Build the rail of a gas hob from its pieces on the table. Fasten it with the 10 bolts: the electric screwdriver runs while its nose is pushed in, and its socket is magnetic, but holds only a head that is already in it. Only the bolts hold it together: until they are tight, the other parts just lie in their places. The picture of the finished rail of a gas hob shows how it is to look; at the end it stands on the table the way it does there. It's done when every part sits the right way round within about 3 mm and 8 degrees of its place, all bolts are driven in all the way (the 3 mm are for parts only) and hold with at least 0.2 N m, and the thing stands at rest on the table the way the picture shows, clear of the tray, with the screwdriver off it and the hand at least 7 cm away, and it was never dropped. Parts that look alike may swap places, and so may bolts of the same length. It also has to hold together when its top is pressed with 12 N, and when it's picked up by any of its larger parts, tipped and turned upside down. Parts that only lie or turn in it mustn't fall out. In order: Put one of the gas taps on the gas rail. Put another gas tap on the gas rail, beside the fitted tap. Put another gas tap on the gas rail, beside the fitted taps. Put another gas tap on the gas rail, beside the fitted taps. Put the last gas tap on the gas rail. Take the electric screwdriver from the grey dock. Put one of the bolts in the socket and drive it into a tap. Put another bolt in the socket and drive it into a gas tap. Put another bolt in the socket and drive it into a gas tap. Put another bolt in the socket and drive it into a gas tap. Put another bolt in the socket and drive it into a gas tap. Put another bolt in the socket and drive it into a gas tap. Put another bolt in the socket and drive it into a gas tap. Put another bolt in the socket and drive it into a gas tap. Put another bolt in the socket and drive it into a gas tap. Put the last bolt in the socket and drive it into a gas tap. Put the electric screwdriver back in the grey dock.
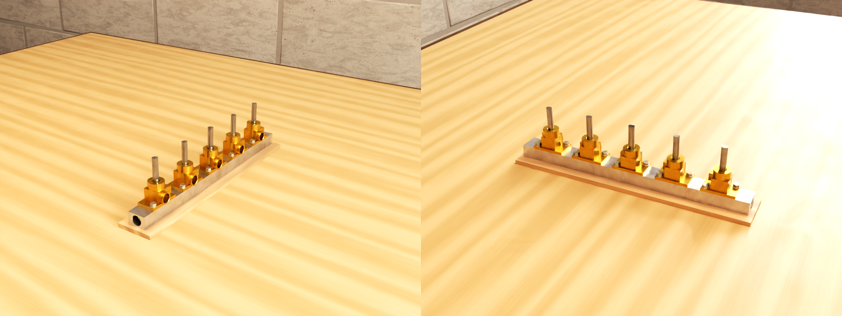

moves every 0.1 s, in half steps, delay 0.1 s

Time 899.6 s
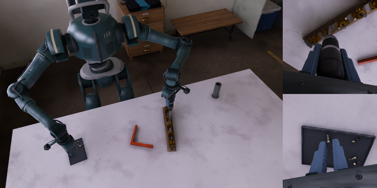C546 R390770408500600500430500571012e334690453 L530732462499600503433501426033e555684531

L500510500
hold
hold
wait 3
L500510500
hold
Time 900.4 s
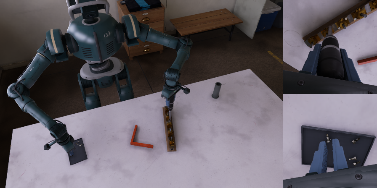C546 R390770408500600500430500571012e334690453 L530732462499600503433502426033e555684531

hold
R501504498
R501508498
R501512498500502500500
R501518498
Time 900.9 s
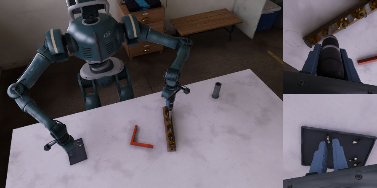C546 R390771408500600500430500571012e334690453 L530732462499600503433502426033e555684531

R501520498
R501516498
R501510498
R499508498
hold
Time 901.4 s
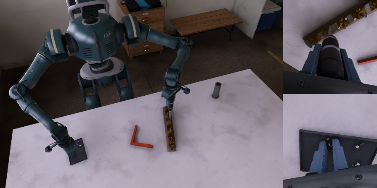C546 R390775407500600500430500572012e336692453 L530732462499600503433502426033e555684531

hold
R502500501499500502496
hold
hold
hold
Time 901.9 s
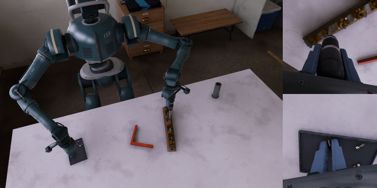C546 R390775407499600500430499572008e336692453 L530732462499600503433502426033e555684531

hold
R502500501
R506500502
R511500503
R515502505
R513502504
R509502505502500501504
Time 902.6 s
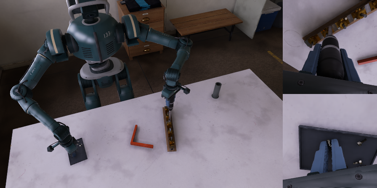C546 R393775408499600500430499572008e337693453 L530732462499600503433502426033e555684531

R506502502
hold
R502496501
R501492498
R497488495
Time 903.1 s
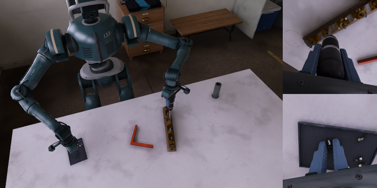C546 R394775409499600501430499572012e338693452 L530732462499600503433502426033e555684531

R492484491
R490486491
R492490491
R495496494500500500500
hold
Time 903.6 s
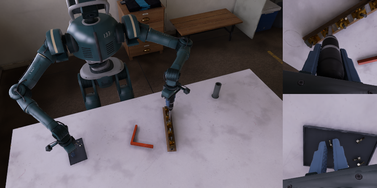C546 R392772407499600501431499572012e336691452 L530732462499600503433502426033e555684531

hold
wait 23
R500502500
R500506500500498500500
R498510499500494500500
R498514499500492500500
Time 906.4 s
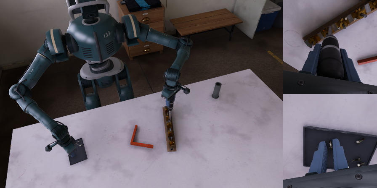C546 R392772407499600500430499571012e336691452 L530732462499600503433502426033e555684531

R501516498
R502514499500498500500
R501510498500498500500
R499508498
hold
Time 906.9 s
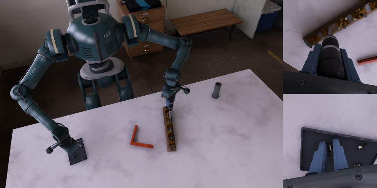C546 R391776407499600500427499568012e337693452 L530732462499600503433502426033e555684531

hold
R500504500500500500487
hold
hold
R501504498
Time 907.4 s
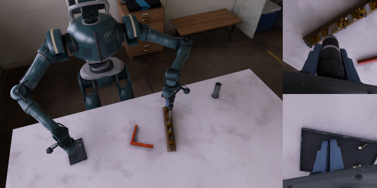C546 R391776407499600501427499568003e337693452 L530732462499600503433502426033e555684531

hold
hold
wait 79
R500498500 L499504502
R500492500 L499496502
R505474504501502498500 L499478502
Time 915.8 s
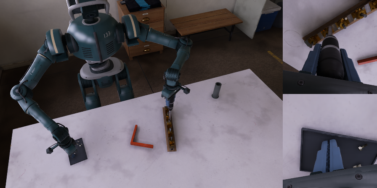C546 R391775407499600500427499568002e337692452 L530732462499600503433501426033e555684531

R514460508502504494500 L501460502
R534454519503506489500 L499438502
R550456530507508483500 L496430499499500502500
R566458537510512480500 L482438497498500506500
R578462540513516477500 L464450495497500511500
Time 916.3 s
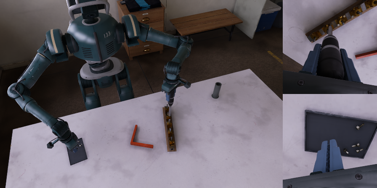C546 R400764412509600504431504572002e335690453 L530718462497600503433500426033e556680529

R584462546514516475500 L442464493492502520500
R585460551514516473500 L426474488489502528500
R582458552514514473500 L416482487488500532500
R581458550514514475500 L408484485485500535500
R582460548516514476500 L407482484485500535500
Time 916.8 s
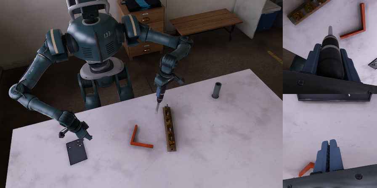C546 R423753425533593513444508582002e337692452 L511711459474596494435478427033e555682527

R582462546518514476500 L406482486487500536500
R582464546518514476500 L406482486485500535500
R580466545515512477500e523512494 L408484487486500533500
R568474537514510481500 L420488488489500528500
R552486528510508486500 L434494489491500522500
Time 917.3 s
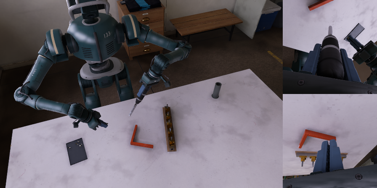C546 R445743437555581521456506590002e343696451 L485706455445582483446450432033e552689525

R532498518 L457498491494500513500
R518502510501502496500 L476500495496500505500
R507504504501500498500 L492500498
L498500499499500502500
R500500500
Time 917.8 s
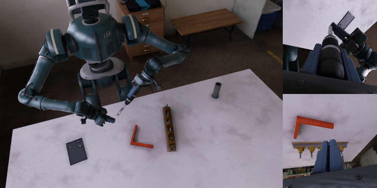C546 R452742441559577523459504591002e346698451 L477706454439577480451443434033e550691523

hold
hold
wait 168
R501498502
R503496503
R507492504
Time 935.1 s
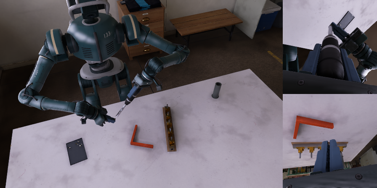C546 R452742441559577523459504591002e346698451 L477706454439576480451443434033e550692523

R508488507501502502500
R508488507
R507488504
R505490504
R505492504
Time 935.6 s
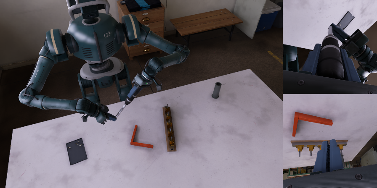C546 R454739442558578523460503592002e347697450 L477706454439576480451443434033e550692523

R508492502
R510490503
R510488503
R509490505
R507490504
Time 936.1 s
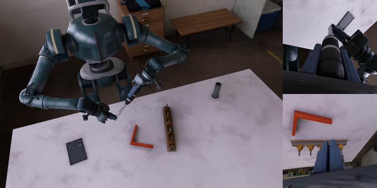C546 R455738443558579522460503592002e349696449 L477706454439576480451443434033e550691523

hold
hold
hold
hold
hold
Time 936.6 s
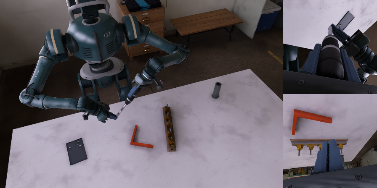C546 R455737443558578522460503592002e349696449 L477706454439576480451443434033e550691523

hold
hold
hold
hold
hold
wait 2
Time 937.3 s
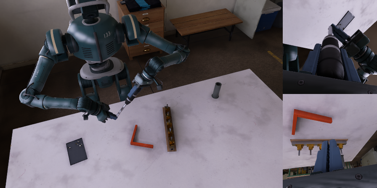C546 R455737443558578522460503592002e349696449 L477706454439576480451443434033e550691523

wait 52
L498500499
R505496504501498496514
R505498504501500498509 L498500499
R504498501501500498500
hold
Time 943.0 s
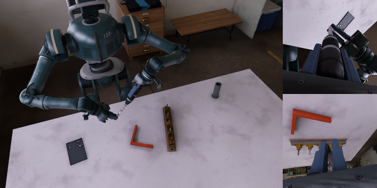C546 R455737443558578523460503592011e349696449 L478706453439577479451443434033e550691523

R502496501 L497500503
R498490499 L501496504
R489486497500500500500 L508492507502502501500
R474490490499502504500 L528492511504502493500
R457502485500504508504 L549492517505500485500
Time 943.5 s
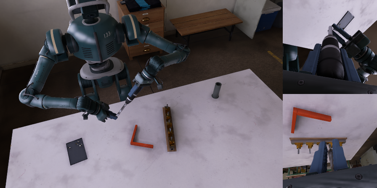C546 R454735443558578523460503592011e347695449 L479705455439577481450444434033e551690524

R442516478500506515500 L570498525509500476500
R431530473498508520500 L584506532514500467500
R421542470497510524500 L594510535515500463500
R417548471496510526500 L598512536516500461500
R416548473496510526500 L602514537517500459500
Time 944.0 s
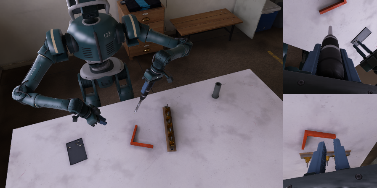C546 R436743436545587517467498594015e337692452 L501706463463593490438468429033e555682530

R416546475497512524500 L600516534515498458500
R416544473497512524500 L590520527513498464500
R418546473496512526500 L571528519511500472500
R417546471494512525500 L547538510508500481500
R414546472494512525500 L525546506505500489500
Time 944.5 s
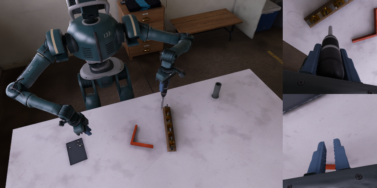C546 R413756428525596510478495597015e330690456 L524712470494600502433498426033e557679535

R414546472492512525500 L512546502
R418544473493512523500 L504540499
R426538476494512521500 L500528500
R437532479494510519500 L499516502
R454522486496506513500
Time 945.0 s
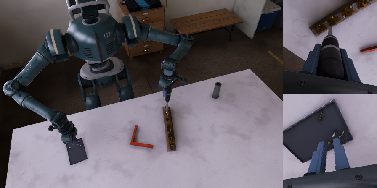C546 R391767421505600503490498600015e326690459 L526723470497600504433501426033e557681537

R471514491496504507500
R489506497
hold
hold
hold
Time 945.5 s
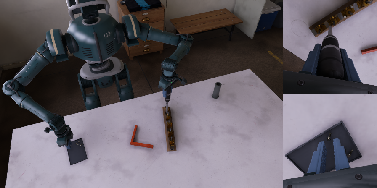C546 R385770419500600501493499600015e325690459 L527724470497600504433501426033e557681537

hold
hold
R500500500
hold
hold
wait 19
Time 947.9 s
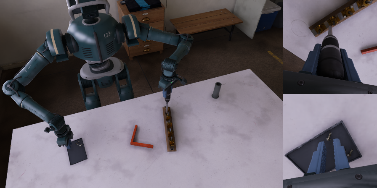C546 R385770419500600501493499600015e325690459 L527724470497600504433501426033e557681537

hold
hold
hold
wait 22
L500500500
L499506498
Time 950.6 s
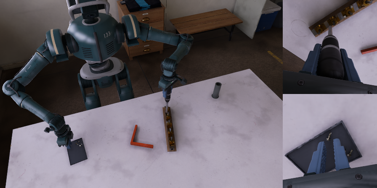C546 R385770419500600501493499600015e325690459 L527724470497600503433501426033e557681537

L499510498
L501510498
L500508500
L500508500
L500510500
